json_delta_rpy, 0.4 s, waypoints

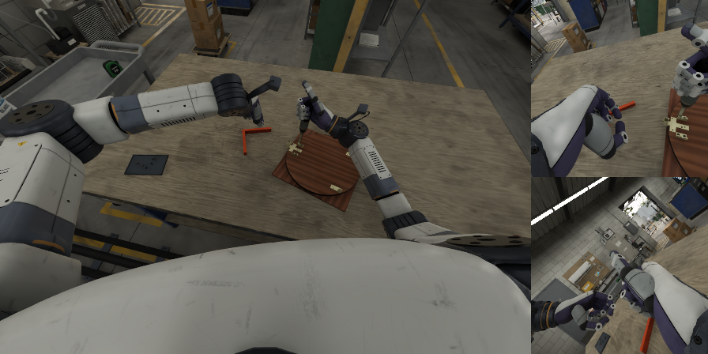R 578 -151 218, -4 100 9, 98 2 17, 0, tips 68 94 79, 22 37 67, 6 32 59, -11 29 57, -27 36 68. L 575 -55 178, 0 -34 -94, -100 -1 0, 0, tips 18 -37 106, 19 -57 108, 6 -43 74, -10 -40 66, -21 -39 59. Base. Camera 116 -8 607, 49 -6 -87, -13 -99 0

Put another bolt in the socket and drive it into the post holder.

{"right": {"position": {"x": 0.2, "y": -0.5, "z": -0.8}, "rotation": {"roll": 0.1, "pitch": 0.2, "yaw": -0.1}, "thumb": {"thumb_x": -4.5, "thumb_y": 2.4, "thumb_z": 0.3}, "index": {"index_x": 0.2, "index_y": 0.4, "index_z": -3.7}, "middle": {"middle_x": -0.9, "middle_y": 4.2, "middle_z": -3.1}, "ring": {"ring_x": -0.7, "ring_y": 2.4, "ring_z": -3.7}, "little": {"little_x": -0.1, "little_y": 0.7, "little_z": -3.6}}, "left": {"position": {"x": 0.2, "y": -0.2, "z": -0.2}, "thumb": {"thumb_x": 0.0, "thumb_y": 0.3, "thumb_z": 0.1}, "index": {"index_x": -0.7, "index_y": -0.2, "index_z": 0.1}, "middle": {"middle_x": -0.4, "middle_y": -0.2, "middle_z": -0.2}, "ring": {"ring_x": -0.1, "ring_y": -0.2, "ring_z": -0.2}, "little": {"little_x": -0.1, "little_y": -0.1, "little_z": 0.5}}, "base": {"forward": 0.0, "left": -0.1, "turn_left": 0.0}}
